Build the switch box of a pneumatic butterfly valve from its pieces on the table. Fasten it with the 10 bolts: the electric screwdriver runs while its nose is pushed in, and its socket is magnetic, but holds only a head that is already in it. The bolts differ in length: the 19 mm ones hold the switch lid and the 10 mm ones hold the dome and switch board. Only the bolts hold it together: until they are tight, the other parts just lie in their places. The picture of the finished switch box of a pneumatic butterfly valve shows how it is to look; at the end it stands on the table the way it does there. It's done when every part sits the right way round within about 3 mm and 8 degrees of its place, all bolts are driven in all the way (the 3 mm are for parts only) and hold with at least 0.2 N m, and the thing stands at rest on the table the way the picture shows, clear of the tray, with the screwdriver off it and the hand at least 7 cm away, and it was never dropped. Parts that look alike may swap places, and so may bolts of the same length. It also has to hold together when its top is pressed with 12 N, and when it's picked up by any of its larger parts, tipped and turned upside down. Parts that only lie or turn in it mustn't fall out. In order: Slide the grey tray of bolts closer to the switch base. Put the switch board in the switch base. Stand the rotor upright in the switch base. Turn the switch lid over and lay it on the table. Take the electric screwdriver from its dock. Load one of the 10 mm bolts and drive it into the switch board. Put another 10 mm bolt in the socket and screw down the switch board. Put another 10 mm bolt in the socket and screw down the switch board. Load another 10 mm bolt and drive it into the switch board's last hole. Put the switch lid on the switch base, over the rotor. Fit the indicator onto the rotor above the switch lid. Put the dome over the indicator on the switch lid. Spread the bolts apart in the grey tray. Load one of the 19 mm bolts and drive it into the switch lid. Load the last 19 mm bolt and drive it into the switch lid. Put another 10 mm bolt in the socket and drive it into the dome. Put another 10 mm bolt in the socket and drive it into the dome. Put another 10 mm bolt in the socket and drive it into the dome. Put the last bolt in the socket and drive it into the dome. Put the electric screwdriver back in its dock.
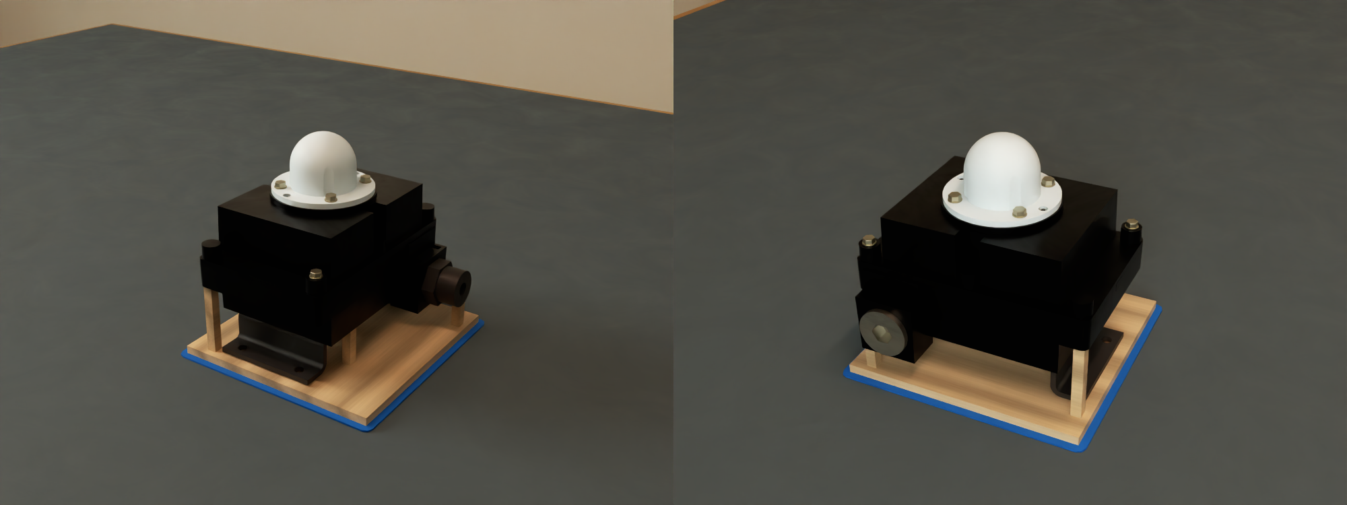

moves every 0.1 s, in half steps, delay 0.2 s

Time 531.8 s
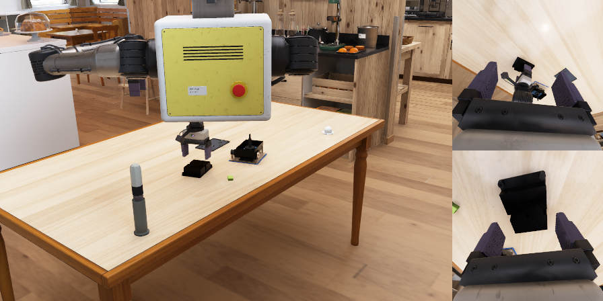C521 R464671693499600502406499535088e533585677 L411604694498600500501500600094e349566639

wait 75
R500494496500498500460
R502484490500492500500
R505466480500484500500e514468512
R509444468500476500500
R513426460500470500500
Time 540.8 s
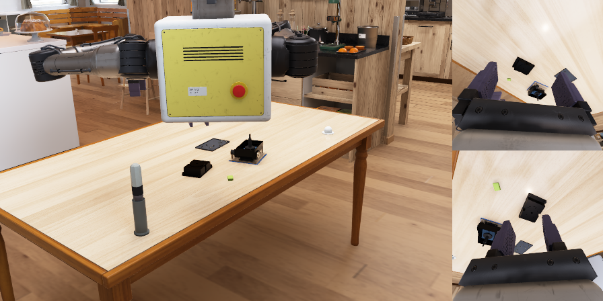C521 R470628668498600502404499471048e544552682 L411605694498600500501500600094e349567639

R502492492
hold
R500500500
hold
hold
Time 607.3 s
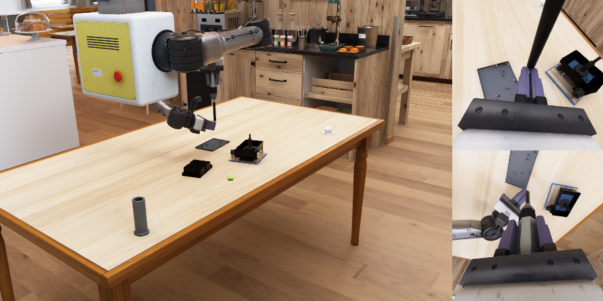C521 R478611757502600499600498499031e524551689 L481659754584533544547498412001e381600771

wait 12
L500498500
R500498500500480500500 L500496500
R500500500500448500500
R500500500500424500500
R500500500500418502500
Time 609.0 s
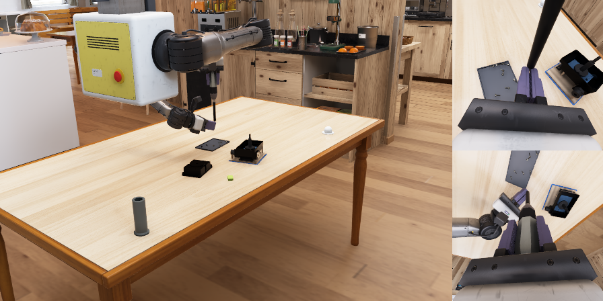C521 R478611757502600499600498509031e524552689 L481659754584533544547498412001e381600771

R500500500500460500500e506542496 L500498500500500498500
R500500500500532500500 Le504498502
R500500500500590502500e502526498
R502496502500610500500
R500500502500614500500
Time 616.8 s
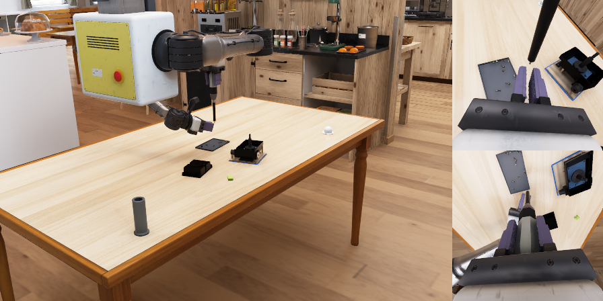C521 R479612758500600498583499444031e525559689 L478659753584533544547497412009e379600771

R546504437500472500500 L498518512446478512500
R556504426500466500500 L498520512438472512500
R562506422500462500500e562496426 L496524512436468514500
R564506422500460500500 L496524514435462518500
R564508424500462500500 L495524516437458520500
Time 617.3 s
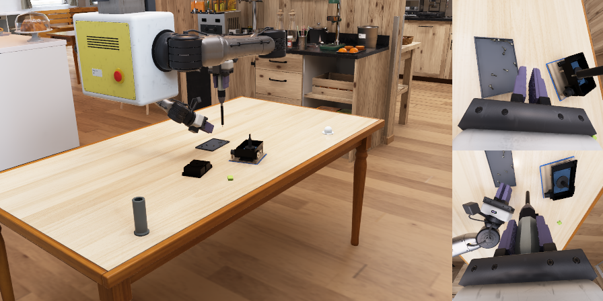C521 R491613741501600499594499467031e539559674 L477664756570560538566465433009e379597773

R562510428498464500500 L496526514439454522500
R556506432498468500500 L494522512443452522500
R542504449500476500500 L494520512447450524500
R527502469500484500500 L492520512451448528500
R512500486 L492520512457444533500
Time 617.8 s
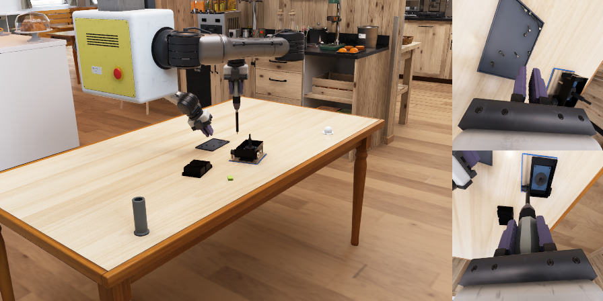C521 R504615724501600499600498494031e549560658 L477669760546585524588457481009e383593773

L492518512461442533500
L492518512465444533500e540508495
Re500494502 L492516510469448533500
R500498502500498500500 L496510508479462525500
R500494502 L498504504485474518500
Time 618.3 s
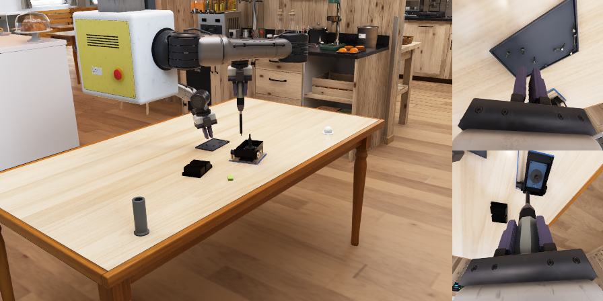C521 R507616722501600499600499499031e552560653 L475675764513599505591486538009e392593772

hold
hold
hold
hold
hold
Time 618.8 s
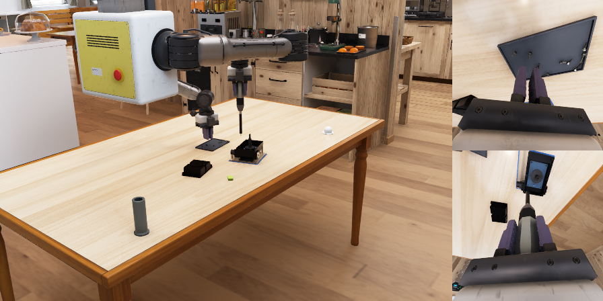C521 R506615722502600499600498500031e552559653 L474676765502600497585500553009e397594771

hold
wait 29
R502504500
R502514500
R502532502
R500546502
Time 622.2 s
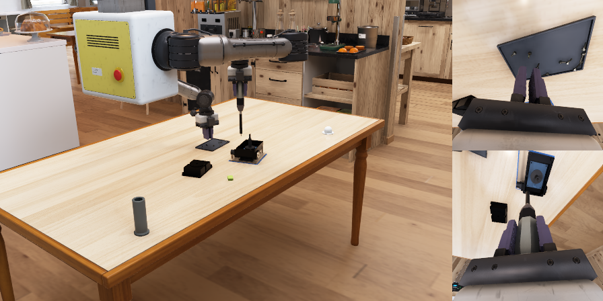C521 R507617722502600499600498500031e552560653 L474676765502600498585500553009e397594771

R500554502
R500556500
R500546498
R500530498
R500514500
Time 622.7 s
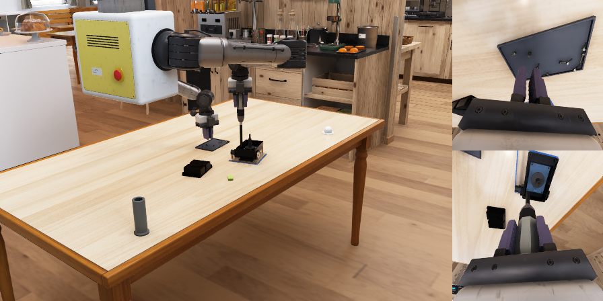C521 R507629722502600499600498500031e551566653 L474676765502600498585500553009e397594771

hold
hold
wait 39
R500500500 L500504500
L500514502
R502502498 L500524500
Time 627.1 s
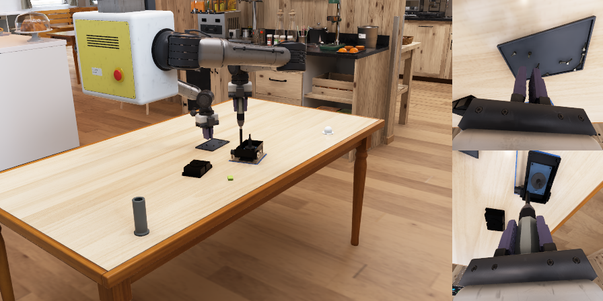C521 R507632722502600499600498500031e550568654 L474676765502600498585500553009e397594771

R502502498 L502536498
R500504498 L504542496500502500500
R500502500 L502534498
R500502500 L500518500
R500502502 L500510500
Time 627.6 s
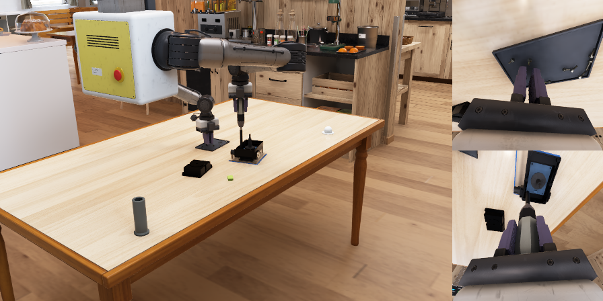C521 R507633721502600499600498500031e550569653 L474684765502600497585500552009e399599767

R500504502 L500508500
R500504500 L500506498
R500506500 L500504500
L500506500500500500491
hold
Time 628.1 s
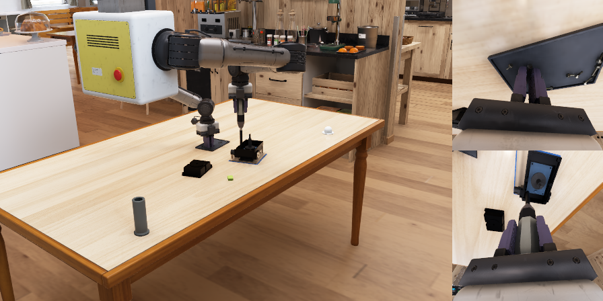C521 R507633722501600499600499500031e550569654 L474686765502600498585500552009e399600767

hold
hold
hold
hold
hold
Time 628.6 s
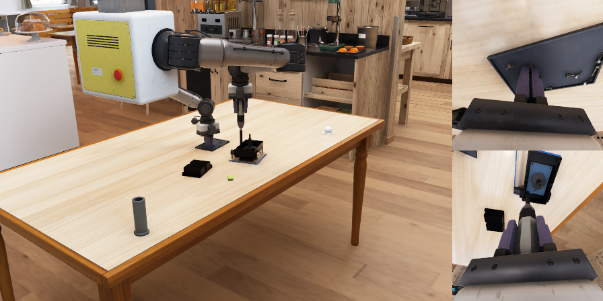C521 R507634722501600499600499500031e550569654 L474686765501600498585500552002e400600767

hold
hold
hold
hold
hold
hold
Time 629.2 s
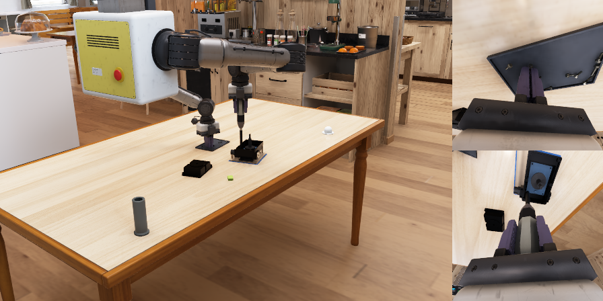C521 R507634722501600499600499500031e550569654 L475686765501600498585500552001e400600767

hold
hold
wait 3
R500498498
R500494500
hold
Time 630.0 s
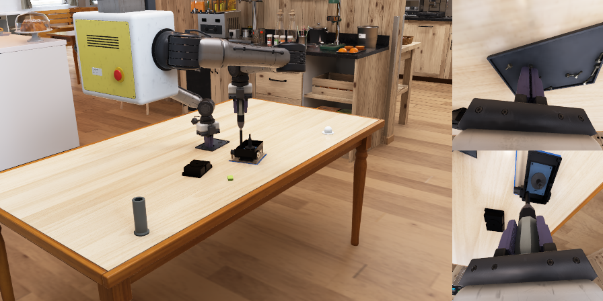C521 R507634722501600499600499500031e550569654 L475686765501600498585500552001e400600767

R500496502
hold
R500500500
R500502500
R500504500
R500504500
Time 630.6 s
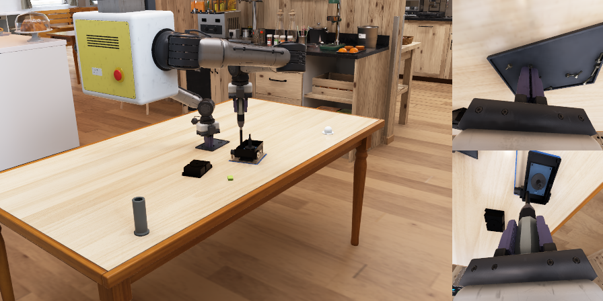C521 R507633722502600499600498500031e550569654 L475686765502600498585500552001e400600767

R500506498
hold
R498506498
hold
hold
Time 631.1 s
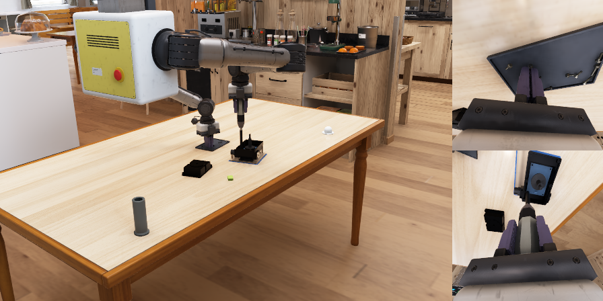C521 R507634722501600499600499500031e550569654 L475686765502600498585500552001e399600767

hold
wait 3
R500504498
R500500498
R500496498
R500496498
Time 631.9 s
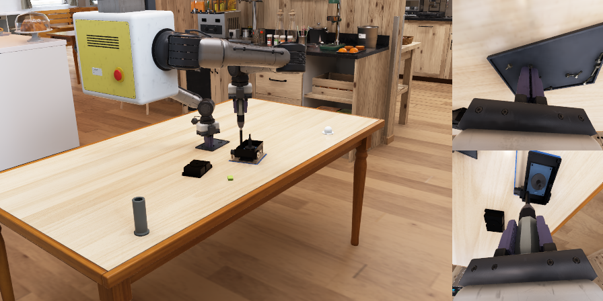C521 R507634722502600499600498500031e550569654 L475686765501600498585500552001e399600767

hold
R498496500
R498500500
R498502500
R500504498
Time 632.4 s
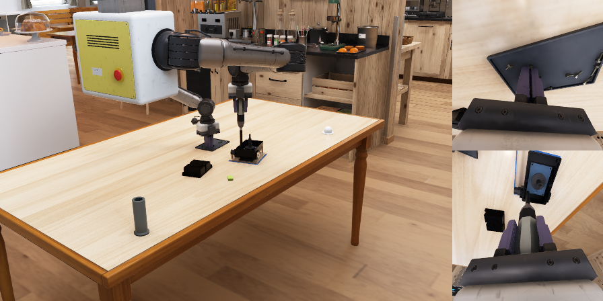C521 R507633722502600499600498500031e550569654 L475686765502600498585500552001e400600767

R500504498
R500504500
R500502500
hold
hold
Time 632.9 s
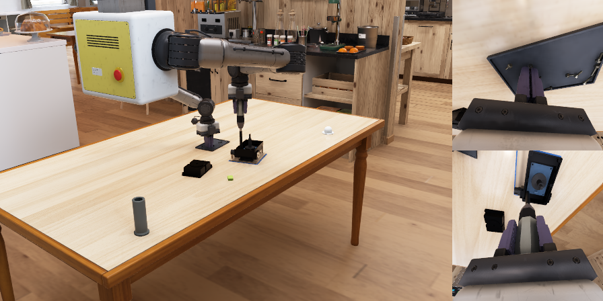C521 R506634722502600499600498500031e550570654 L475686765502600498585500552001e400600767

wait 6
R500502500
R502506498
R502510498
R500514498
hold
R498508496
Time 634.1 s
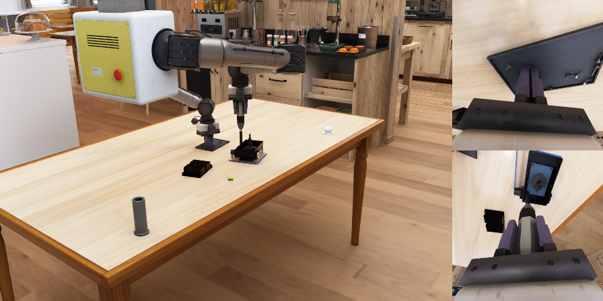C521 R507635722501600499600499500031e550570653 L475686765502600498585500552001e399600767

hold
R500508496
R500510496500502500500
hold
hold
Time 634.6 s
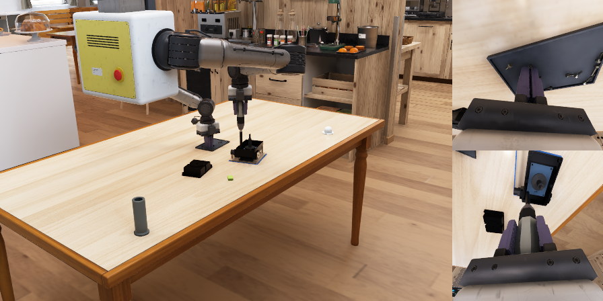C521 R506636722502600499600498500031e550571653 L475686765501600498585500552001e399600767

R500510496
hold
hold
R498510496
hold
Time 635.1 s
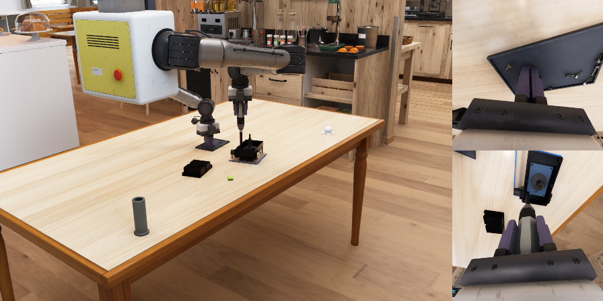C521 R507636722501600500600499499031e550571653 L475686765501600498585500552001e399600767

hold
R500510498
hold
R498510498
hold
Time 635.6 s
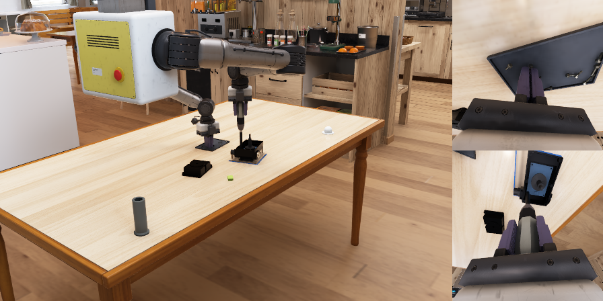C521 R506636722502600500600498499031e550571653 L475686765501600498585500552001e399600767

R498510498
hold
R498510498
hold
R498512496
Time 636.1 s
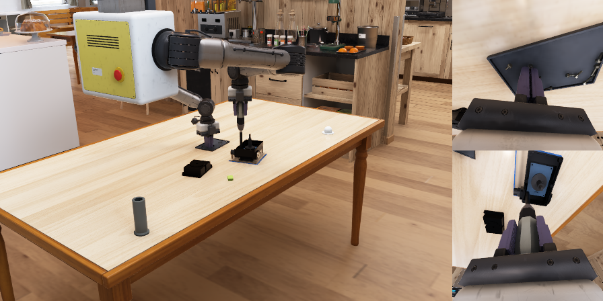C521 R506636722502600499600498499031e550571654 L475686765501600498585500552001e399600767

hold
R500510496
hold
R500510496
hold
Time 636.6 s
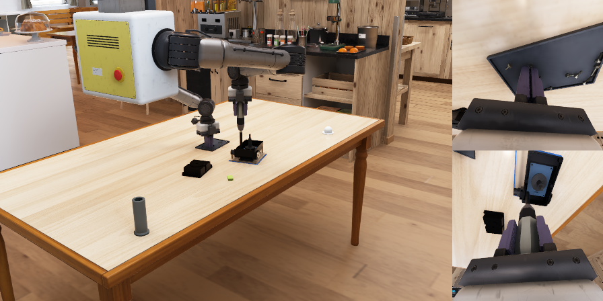C521 R506637722502600499600498499031e550571653 L475686765501600498585500552001e399600767

hold
R500510496
hold
R500512496
hold
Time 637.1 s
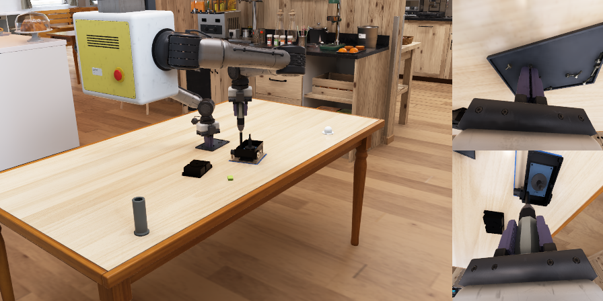C521 R507637722501600500600499499031e550571653 L475686765502600498585500552001e399600767

hold
R498512496
hold
hold
hold
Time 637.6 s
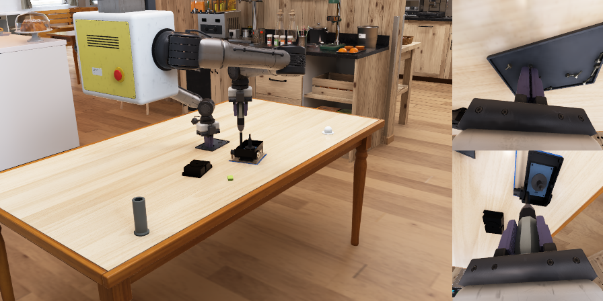C521 R507637722502600499600498500031e550571653 L475686765501600498585500552001e399600767

hold
hold
R498510496
hold
hold
R498512496
hold
hold
R500510496
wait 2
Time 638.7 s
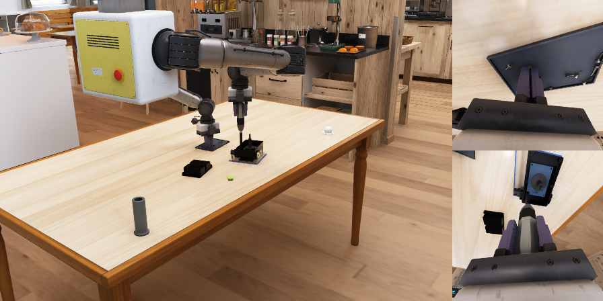C521 R506637722502600499600498499031e550571653 L475686765501600498585500552001e399600767

R498512496
hold
hold
hold
hold
hold
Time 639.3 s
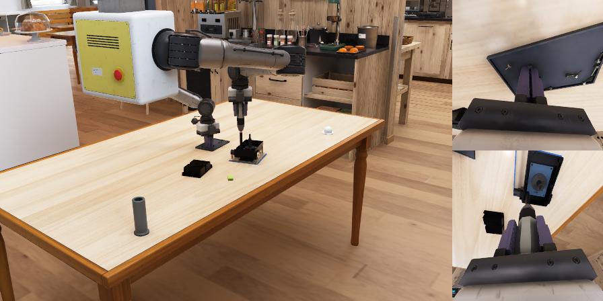C521 R506637722502600499600498499031e550571653 L475686765501600498585500552001e399600767

hold
Re481618467
hold
hold
hold
hold
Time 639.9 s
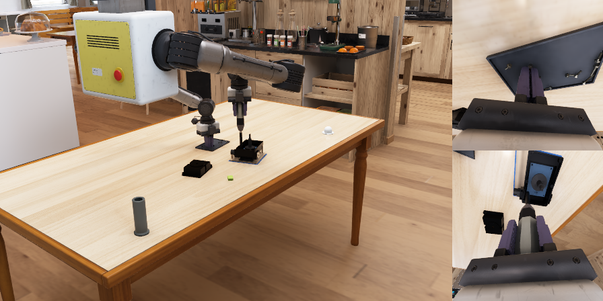C521 R506637722502600499600498500031e548584650 L474686765502600498585500552001e400600767

hold
hold
hold
hold
hold
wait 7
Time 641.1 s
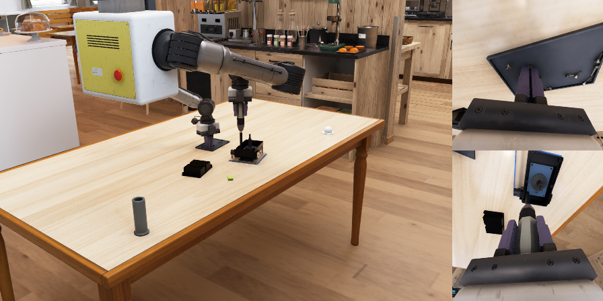C521 R507637722502600500600498499031e548586649 L475686765502600498585500552001e399600767

hold
hold
hold
hold
hold
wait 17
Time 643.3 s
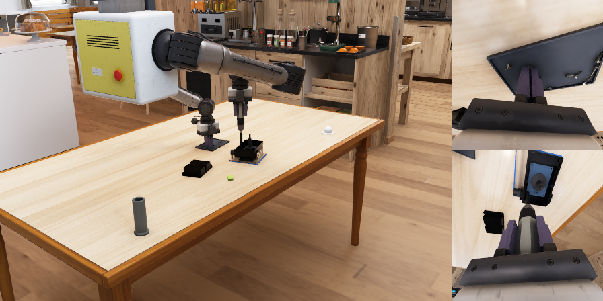C521 R507637722502600500600498499031e548586649 L475686765502600498585500552001e399600767

hold
hold
hold
hold
hold
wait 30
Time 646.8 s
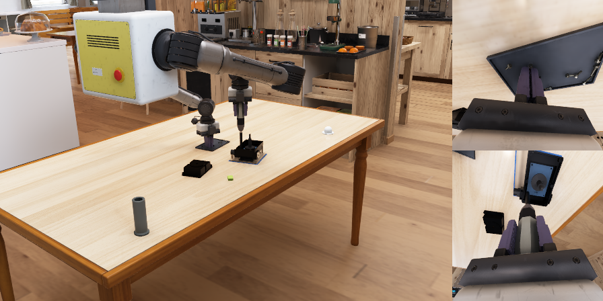C521 R507637722502600500600498499031e548586649 L475686765502600498585500552001e399600767

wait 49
R498510496 L498500496
R498506496 L498490496500502498500
R498498496 L500476498504508494500
R498486498 L502464500512518484500
R500472498 L506464496521530475500
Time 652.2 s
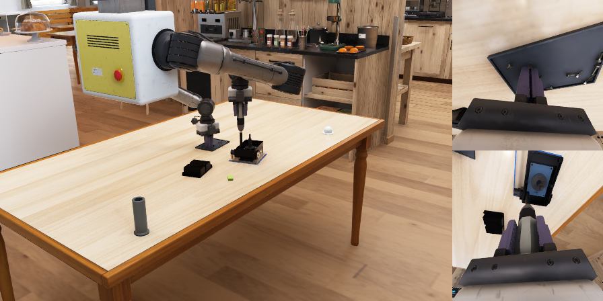C521 R506637721502600500600498499031e548586649 L474685765502600498586499552001e399600767

R500450498 L508474492529544465500
R498436504 L514480492537552461500
R491434516 L514482492543552459500
R477442529 L514482492547550461500
R460454551 L512484492551550464500
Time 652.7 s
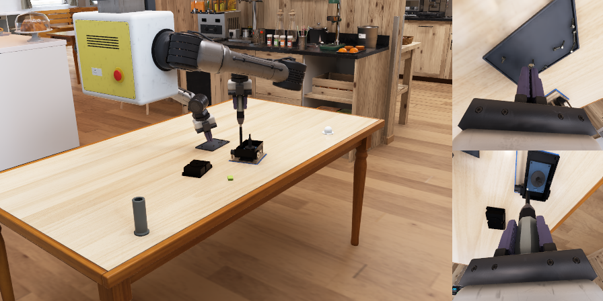C521 R506626722502600499600498499031e549580651 L477676763531594516593467516001e388596772

R446466566 L512482494557546466500
R439470580 L512480494561542468500
R435472584 L510478492565538470500e473534483
R433472586 L510478490569534472500
R435474582 L510476492571528474500
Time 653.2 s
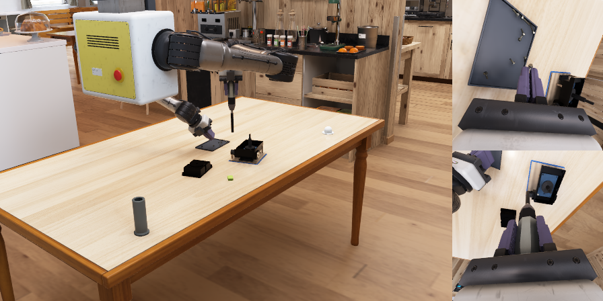C521 R496617734502600499600498499031e542577666 L479672760564569534577447464001e380601770

R442480574 L510476492573522476500
R450486562 L508476492575518478500
R467492543 L508476490573514478500
R483494523 L506480490565510482500e515520482
R496500510 L506484492546506485500
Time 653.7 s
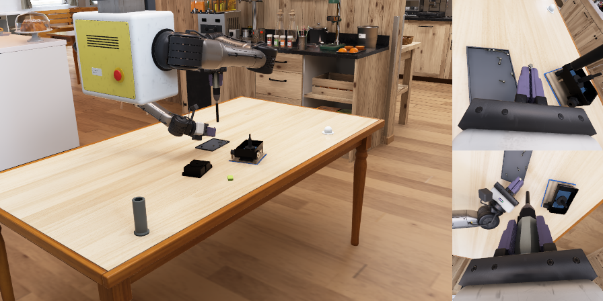C521 R480611754502600499600498499031e526573686 L481666757584527546553471420001e377610765

L506490494528504491500
R502502500 L502496498514502496500
hold
R500502498
hold
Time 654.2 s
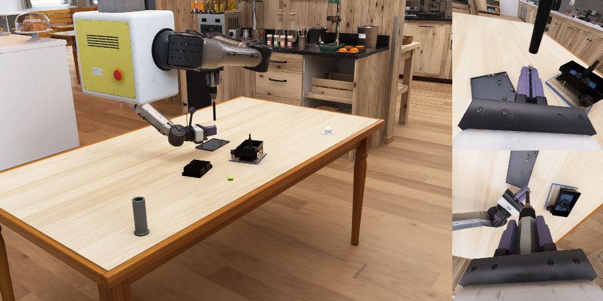C521 R478611757502600499600498499031e523573688 L482664755588501547547497412001e379614762

hold
hold
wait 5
R500500502
hold
hold
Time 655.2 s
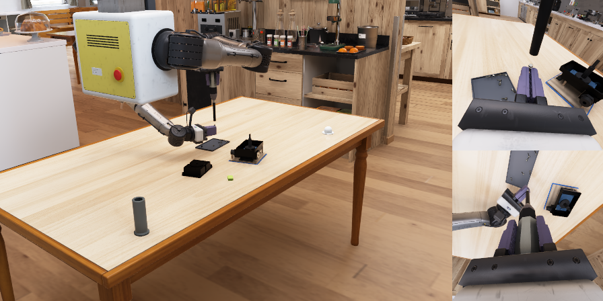C521 R478612757502600499600498499031e524573688 L482663755588501547547498412001e379614762

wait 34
L500492502
L498486502
L498482504
L498484502
L502486500
